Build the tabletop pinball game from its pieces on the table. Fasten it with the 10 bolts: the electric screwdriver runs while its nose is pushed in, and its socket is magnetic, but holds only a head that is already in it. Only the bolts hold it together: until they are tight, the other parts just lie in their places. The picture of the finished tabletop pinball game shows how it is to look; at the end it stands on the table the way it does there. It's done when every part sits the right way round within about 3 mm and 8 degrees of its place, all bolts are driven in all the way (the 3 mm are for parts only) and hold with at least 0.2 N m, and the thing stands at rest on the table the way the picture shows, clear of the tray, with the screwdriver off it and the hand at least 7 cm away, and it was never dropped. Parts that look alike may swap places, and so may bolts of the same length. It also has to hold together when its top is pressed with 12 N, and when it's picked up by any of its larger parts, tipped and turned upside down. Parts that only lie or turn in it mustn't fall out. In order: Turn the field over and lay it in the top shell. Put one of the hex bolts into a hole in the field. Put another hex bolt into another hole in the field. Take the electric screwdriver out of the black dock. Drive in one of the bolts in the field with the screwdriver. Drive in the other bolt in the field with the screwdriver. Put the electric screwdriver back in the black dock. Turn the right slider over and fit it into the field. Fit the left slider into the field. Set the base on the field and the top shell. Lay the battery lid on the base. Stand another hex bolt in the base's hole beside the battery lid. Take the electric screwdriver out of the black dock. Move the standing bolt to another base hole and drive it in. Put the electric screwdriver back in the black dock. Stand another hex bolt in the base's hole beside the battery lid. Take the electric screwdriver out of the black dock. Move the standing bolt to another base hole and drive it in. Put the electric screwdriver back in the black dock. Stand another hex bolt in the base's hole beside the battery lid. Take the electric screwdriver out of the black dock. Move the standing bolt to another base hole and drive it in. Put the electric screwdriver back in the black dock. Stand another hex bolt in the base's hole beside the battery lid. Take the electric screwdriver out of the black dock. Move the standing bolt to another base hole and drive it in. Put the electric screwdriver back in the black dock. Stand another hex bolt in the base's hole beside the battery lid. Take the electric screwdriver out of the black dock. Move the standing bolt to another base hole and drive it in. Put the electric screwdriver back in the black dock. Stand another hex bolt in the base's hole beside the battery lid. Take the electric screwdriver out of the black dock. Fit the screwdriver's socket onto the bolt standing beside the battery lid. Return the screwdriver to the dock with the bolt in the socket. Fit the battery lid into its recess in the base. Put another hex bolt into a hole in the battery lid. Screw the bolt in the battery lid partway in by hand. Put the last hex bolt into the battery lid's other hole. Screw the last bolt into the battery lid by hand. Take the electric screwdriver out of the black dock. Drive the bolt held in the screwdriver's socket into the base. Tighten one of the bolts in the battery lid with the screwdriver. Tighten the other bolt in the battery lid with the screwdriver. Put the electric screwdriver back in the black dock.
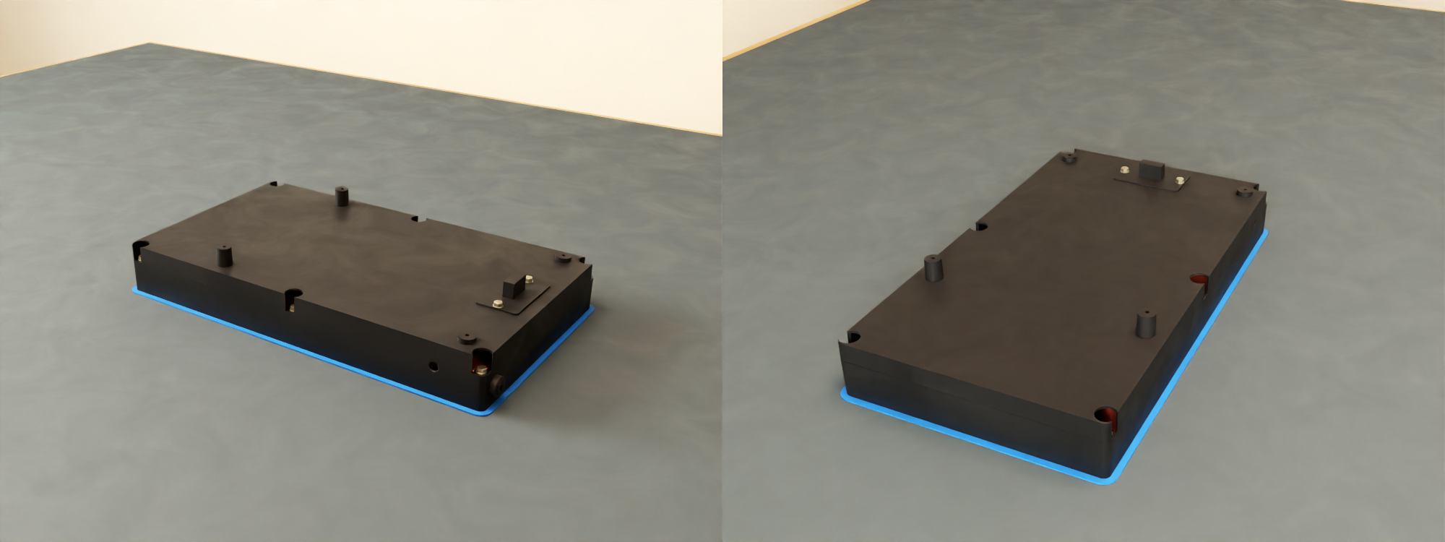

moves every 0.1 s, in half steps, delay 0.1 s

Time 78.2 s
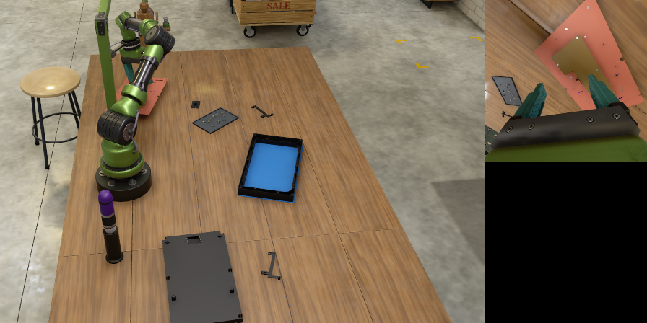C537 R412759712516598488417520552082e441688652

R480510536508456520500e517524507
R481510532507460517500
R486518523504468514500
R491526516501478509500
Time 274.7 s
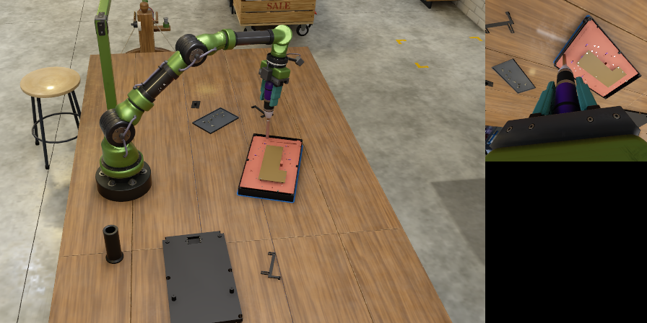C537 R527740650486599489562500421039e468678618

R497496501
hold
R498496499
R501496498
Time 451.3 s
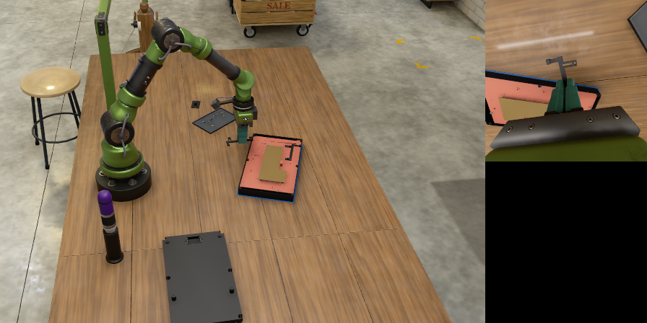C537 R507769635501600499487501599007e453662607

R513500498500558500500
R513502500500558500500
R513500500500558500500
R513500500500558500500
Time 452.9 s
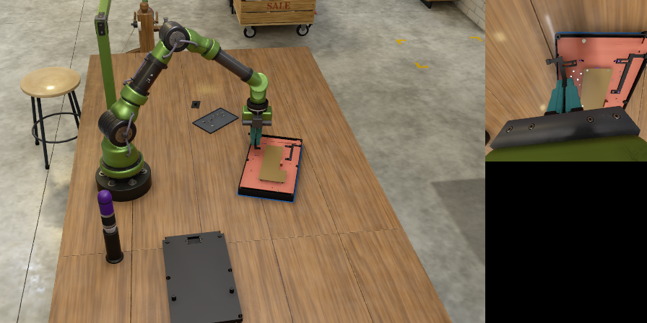C537 R518770634499600500600501498007e456668619

R506514500500524500500
R503520499500512500500
R499520497
R498512499
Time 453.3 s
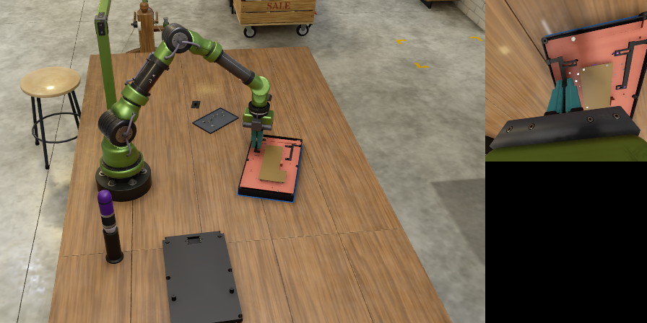C537 R519774634499600500598501482007e458670621

hold
R500500500500500500500
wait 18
R502504501
R502506501499500497500
R500508500
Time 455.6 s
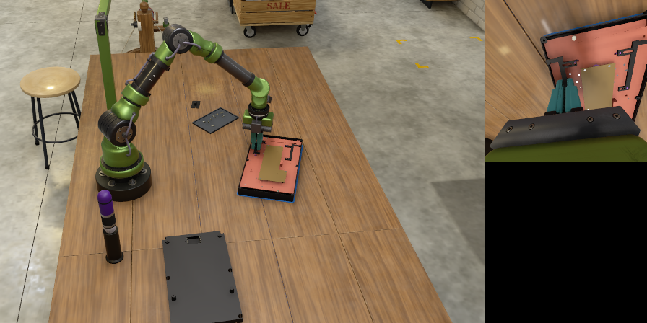C537 R519775634499600500598501483007e458671621

R500506500
R500504500500498500500
R499502502
R499500502500498500500
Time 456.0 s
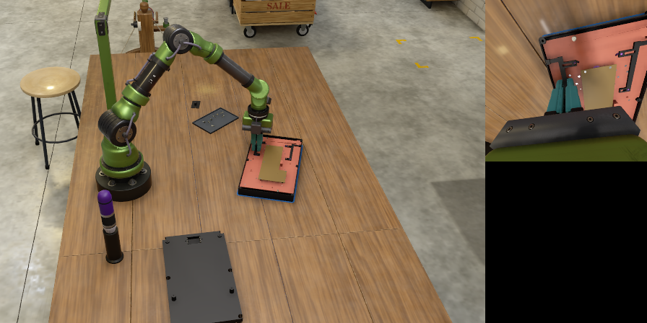C537 R519776634500600499599500483007e458671622

hold
R502500501
R504500501500502500500
hold
R501502503501502498500
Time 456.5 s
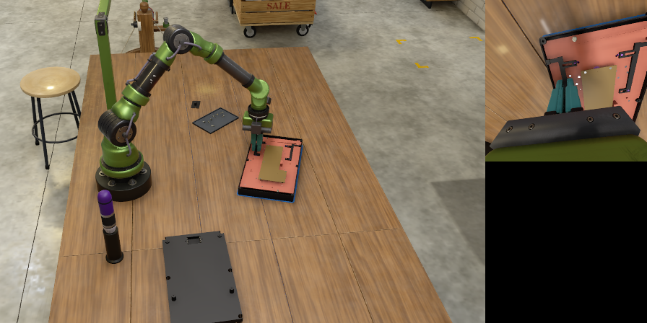C537 R519776634500600499599500483007e458672622

R499502502
R497500501
R498500499
R501500498500498500500
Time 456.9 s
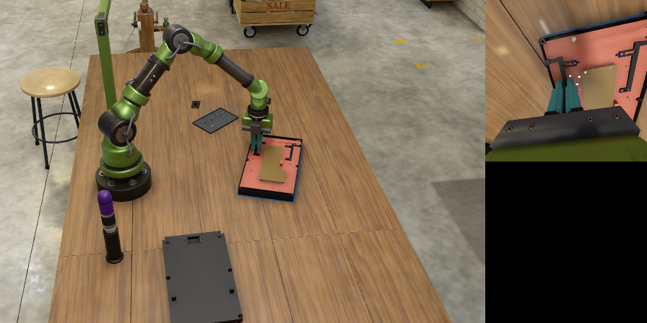C537 R519777634501600499598499482007e458671622

hold
R503500497500498500500
hold
R501500498
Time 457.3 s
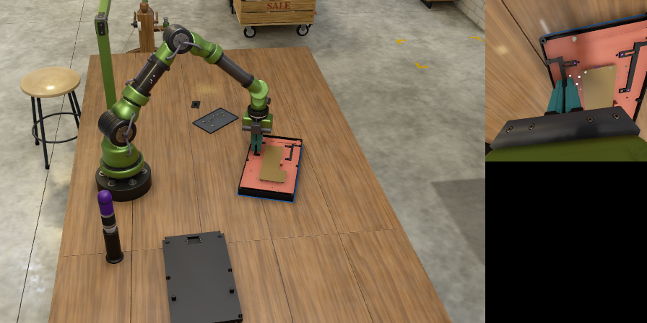C537 R519777634501600500599499483007e458671622

R499500497500500500500
hold
R499500497500502500500
R501502498
R503502499
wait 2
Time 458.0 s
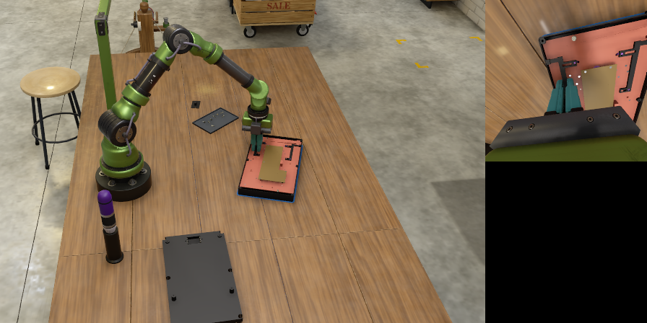C537 R519777634500600500598500482007e458671622

R502500501
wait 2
R502502501
R498502499
R498502499
R500502500
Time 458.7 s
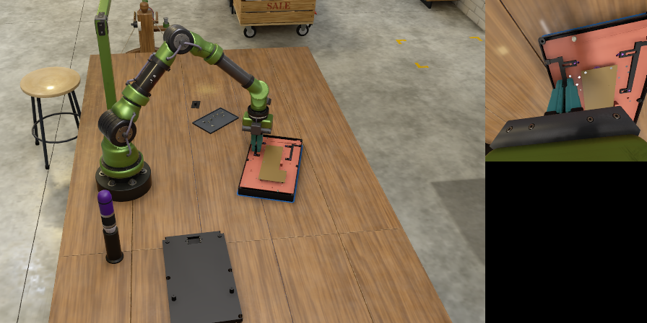C537 R519777634501600500598499483007e458672622

hold
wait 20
R502502501500498500507
hold
R500500500498500499500
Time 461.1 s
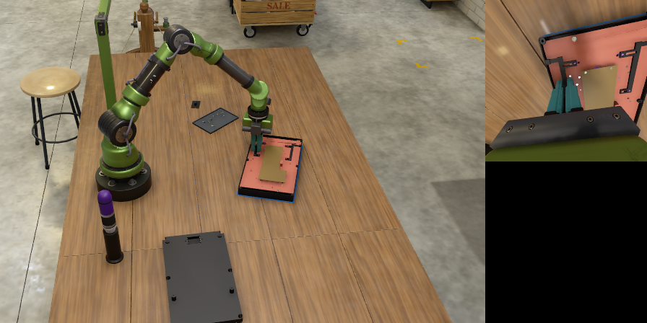C537 R519777634500600500599500483007e459672622

hold
hold
hold
hold
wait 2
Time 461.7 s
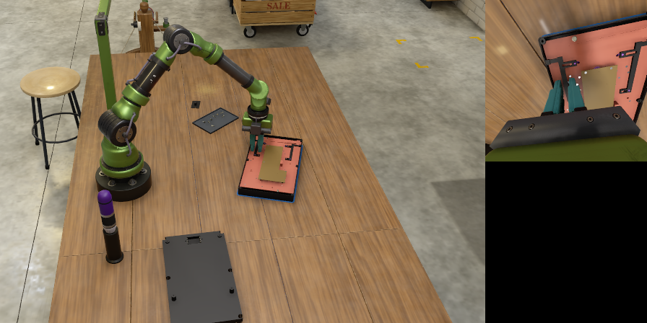C537 R519777634501600499599499483014e458672622

hold
hold
hold
hold
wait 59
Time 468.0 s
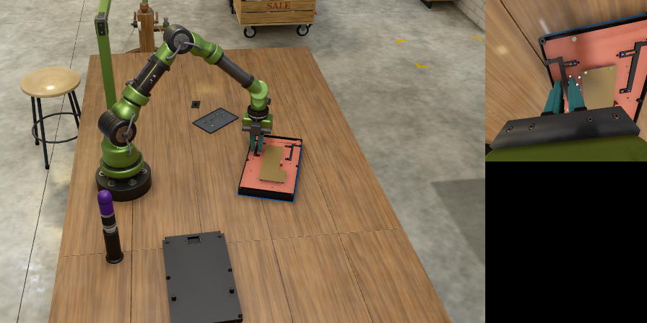C537 R519777634501600499599499483014e458672622

hold
hold
hold
hold
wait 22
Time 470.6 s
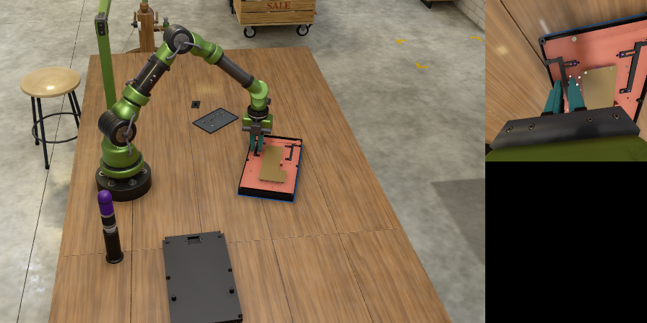C537 R519777634501600499599499483014e458672622

hold
hold
hold
hold
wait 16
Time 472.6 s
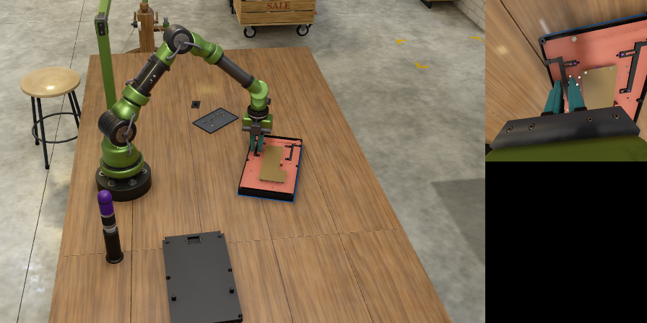C537 R519777634501600499599499483014e458672622

hold
hold
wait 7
R500494500
R500480500
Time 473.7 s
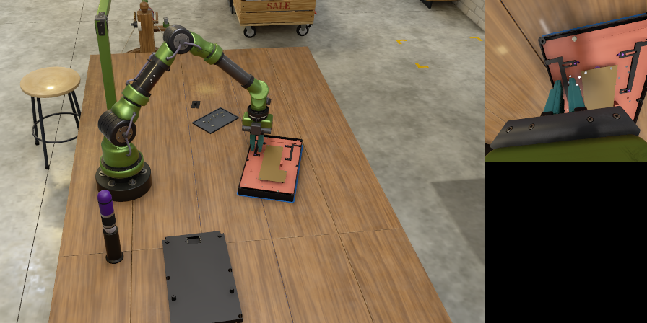C537 R519777634501600499599499483014e458672622

R499470489500500500512
R496468467500502500500
R492472441500504500500
R489478419500506500500
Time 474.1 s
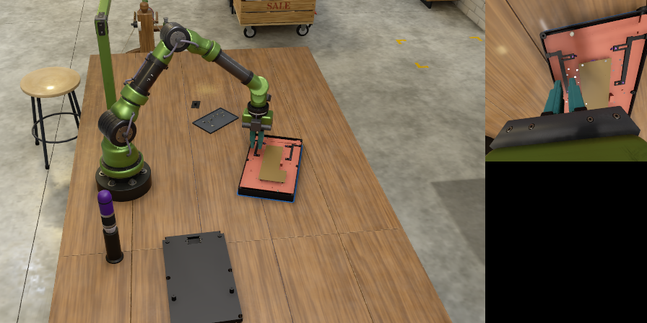C537 R519772631501600499598499482014e456669619

R487486405500508500500
R485492398500508500500
R485494396499508502500
R487496397499508502500
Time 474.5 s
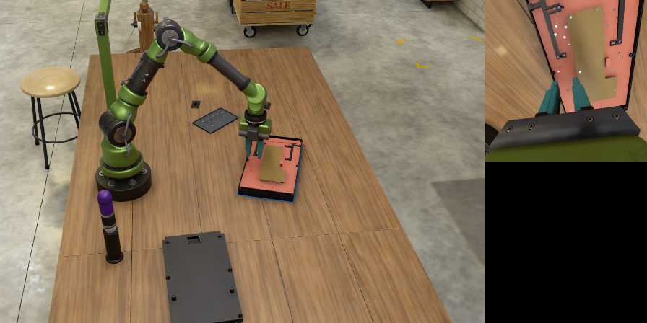C537 R516768611501600500597499477026e453663611

R489498398500508500500
R489500398500508500500
R490498396500508500500
R488496395500508500500
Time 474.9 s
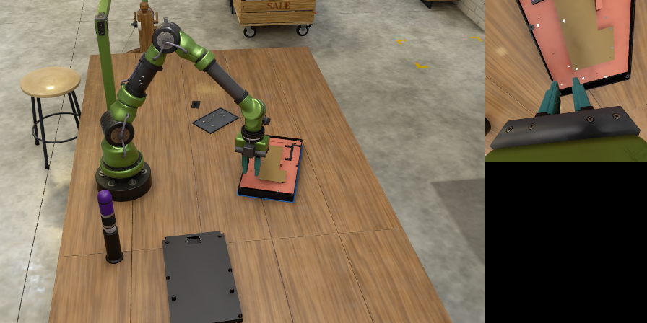C537 R513768588501600500596499471026e454662602

R490496396499510502500
R493496397499510502500
R493498399500508500500
R493498397500506500500
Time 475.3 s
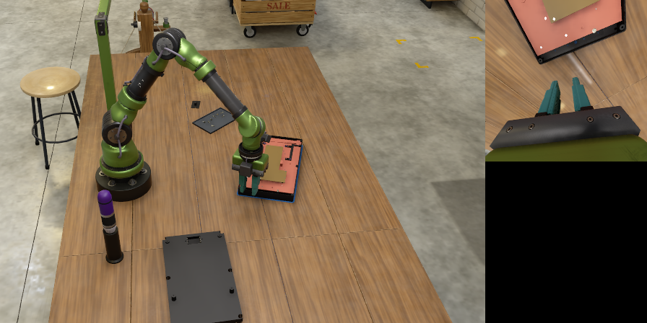C537 R511767565500600500593500464026e456662594

R496496396500508500500
R495494398498508499500
R495492399498508499500
R493492399500506500500
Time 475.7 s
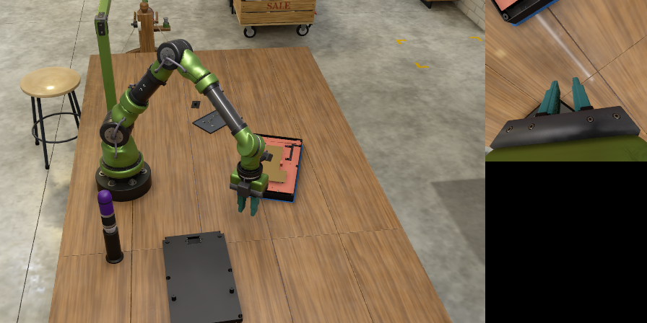C537 R510766542500600500591500459026e461666584

R491492398500506500500
R487494399500508500500
R482496400500508500500
R480496399498506499500
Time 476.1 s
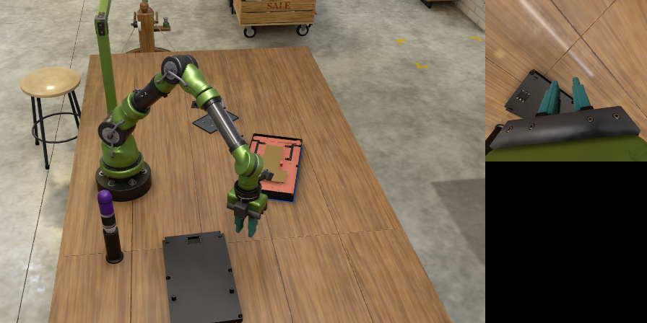C537 R508764520500600500589500454026e464671573

R478496400498506499500
R475496402500506500500
R473498407500504500500
R477500417498504499500
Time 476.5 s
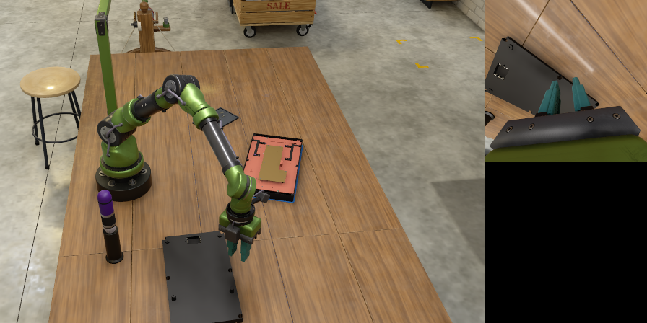C537 R504763498499600500587501450026e466679560

R480506432498504499500
R486518453
R492526472500502500500
R498524487
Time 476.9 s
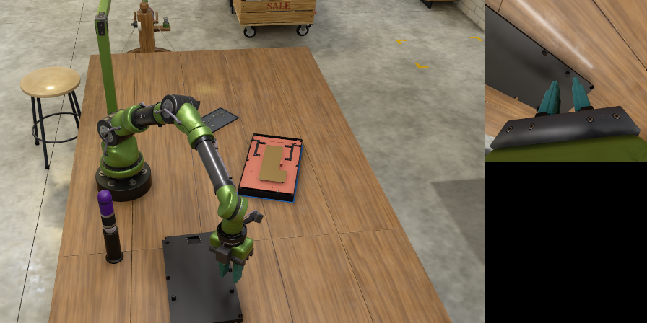C537 R499765483500600500585500448026e465686549

R501518496
hold
hold
hold
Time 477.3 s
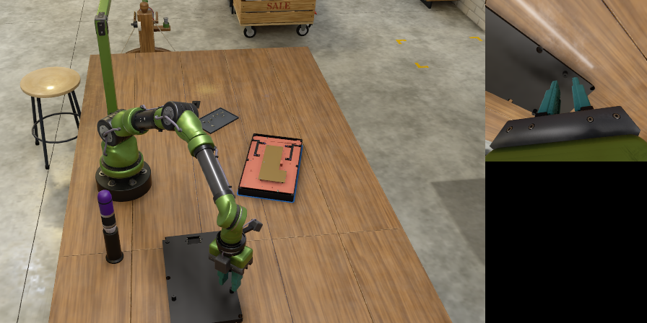C537 R499769481499600500585501448026e465689547

R500500500
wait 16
R501504503500500500496
R503514505
R504526508
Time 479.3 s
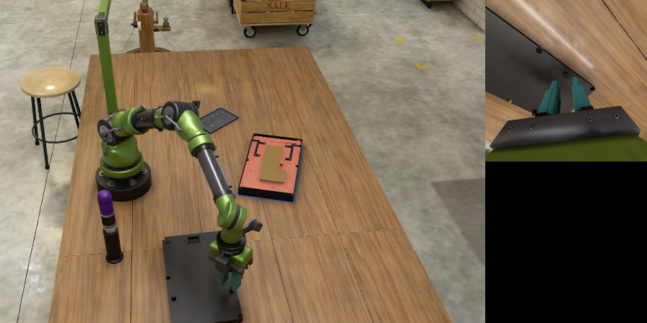C537 R499770481500600500585500448025e466689548

R505534510
R505534510
R503528505
R499520502
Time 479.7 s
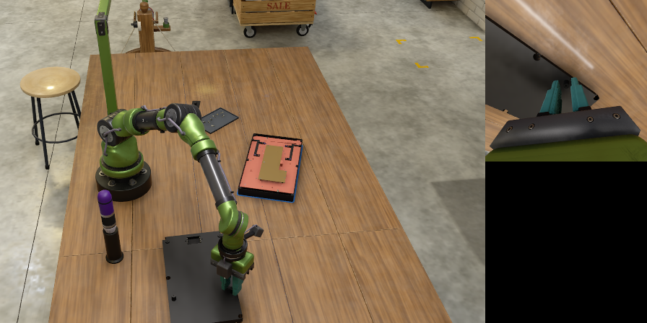C537 R500777483500600500585500447022e467690548

hold
hold
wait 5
R500500500500500500478
hold
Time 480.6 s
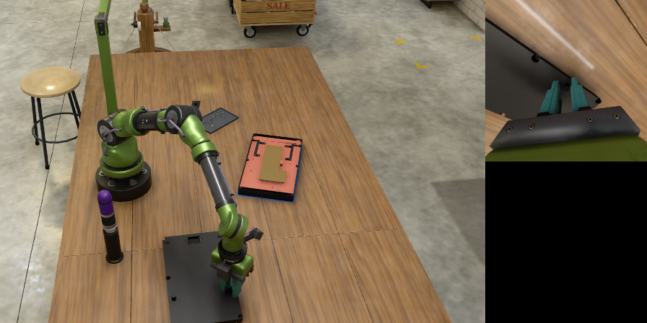C537 R500778483500600500585500447022e467691548

hold
hold
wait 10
R500498500
R500496500
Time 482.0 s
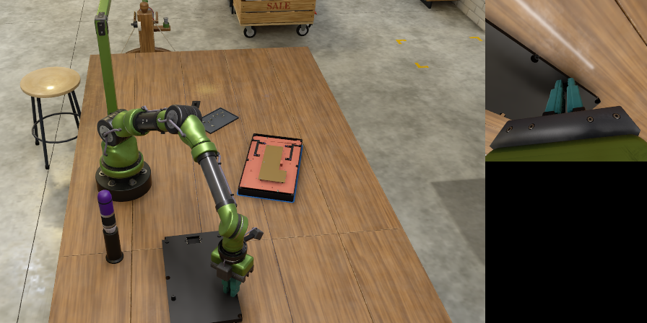C537 R500778483500600500585500447011e467691548

R500492500
R500490500
R500486500
R503480499
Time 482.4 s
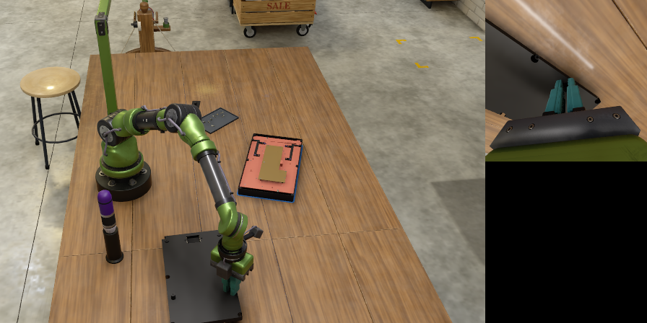C537 R500777483500600500585500447011e467691548

R503476499
R500476500
R497478501
R498484499
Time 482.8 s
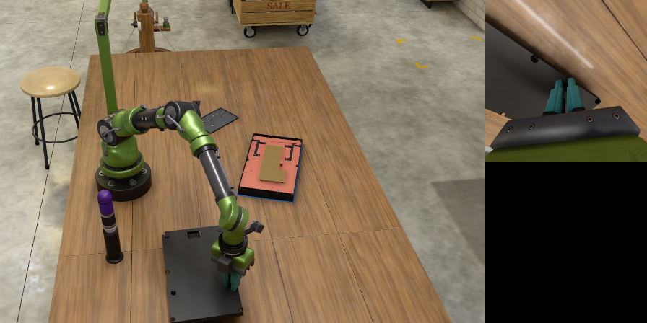C537 R500772483500600500585500447011e466689548

R498490499
hold
hold
hold
hold
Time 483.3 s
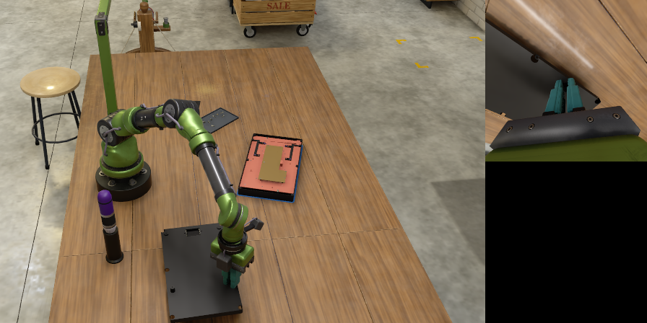C537 R500770483500600500585500447011e466688549

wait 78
R499494502
R501482504
R506472515500502500500
R514470540500504500500
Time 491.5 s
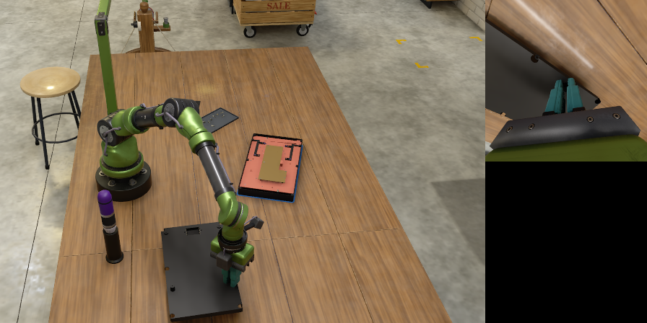C537 R500768484500600500585500447011e466687549

R523476566501504503500
R529480579501506503500
R531484586502506501500
R530488590502506501500
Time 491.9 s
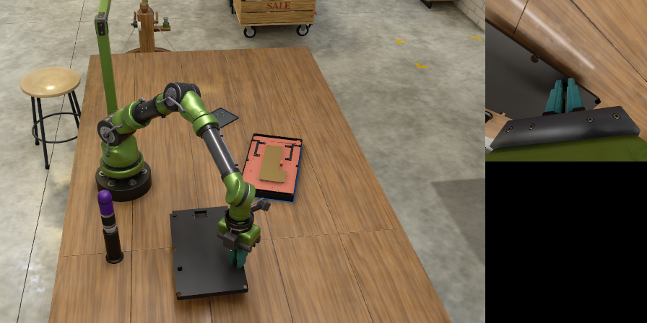C537 R504763496500600500583500444011e466680559

R529490591502506501500
R527490591499506502500
R527490591501508503500
R525494592502508501500
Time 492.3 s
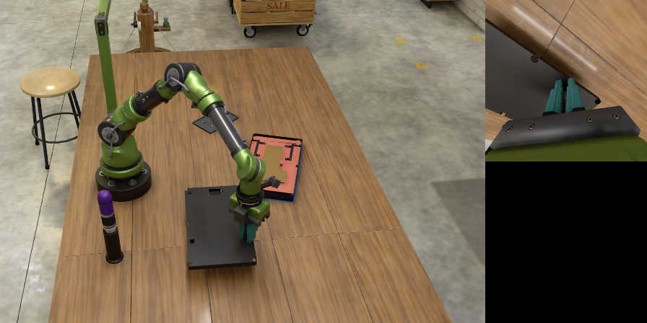C537 R511760516500600500580500441011e466673572

R523496592502508501500
R522498589502506501500
R522498589502506501500
R522498589500508500500
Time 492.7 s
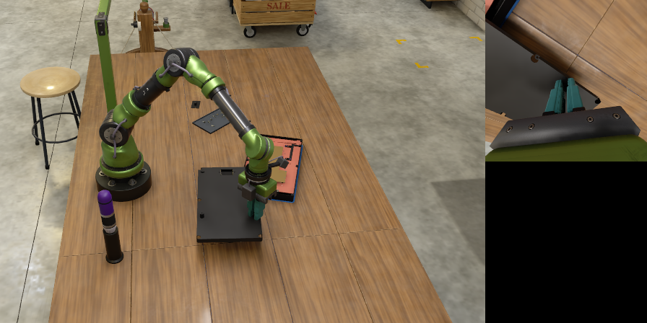C537 R516760536500600500577500436011e464669584

R521500591499508502500
R523500592502508501500
R523500592502508501500
R523498592502508501500
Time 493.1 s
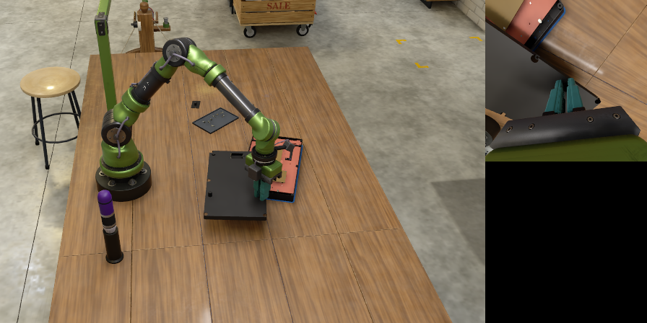C537 R521760556500600500572500431011e462667594

R523500592502508501500
R524500588502508501500e498502531
R524502588500508500500
R523502590500506500500
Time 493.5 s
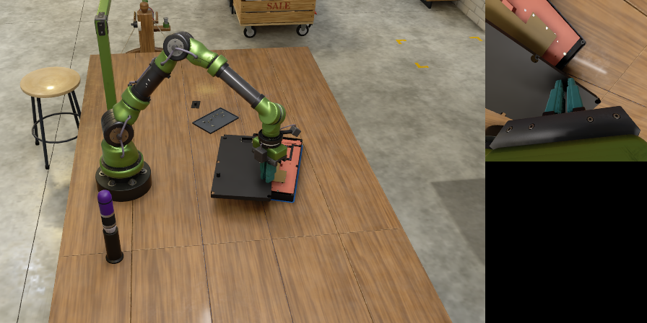C537 R526760576500600501568501426011e461667602

R522502589502506501500
R523502585502508501500
R521502576502506501500
R520502561500504500500
